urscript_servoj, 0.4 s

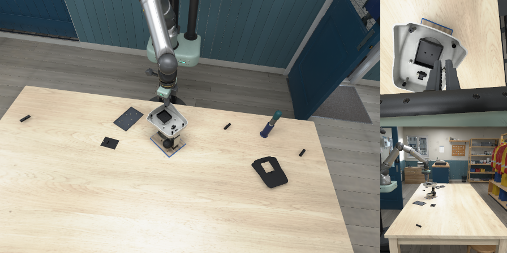R joints 17 34 34 99 -23 54 -47, 558 79 1018, 0 0 -100, -96 28 0, 6. Torso joints 579. Base. Camera 1219 159 1788, -57 4 -82, -7 99 9
servoj([0.2955, 0.5965, 0.6006, 1.7341, -0.3979, 0.9414, -0.8238])
rq_move(241)
set_torso([0.579])
set_base([0.000, 0.000, 0.0000])

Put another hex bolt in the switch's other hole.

servoj([0.1593, 0.6268, 0.4670, 1.6417, -0.3215, 0.9547, -0.2932])
rq_move(255)
